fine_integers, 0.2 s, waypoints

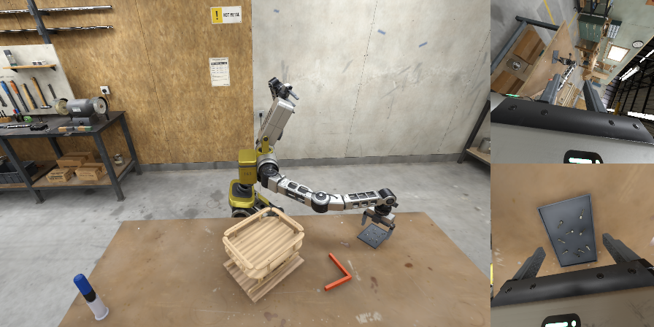R 558 -447 43, 0 0 -100, 61 -79 0, 110. L 248 203 514, 58 -69 -43, 28 -33 90, 44. Base. Camera -61 -1278 944, -2 86 -51, 100 0 -4
55778,-44667,4285,29738,10067,-21,11000,24804,20316,51393,19199,7019,4441,4422,0,0,0

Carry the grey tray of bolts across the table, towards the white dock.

55885,-44774,3220,29738,10070,-29,11000,24810,20311,51394,19201,7019,4440,4422,-2,-1,-3
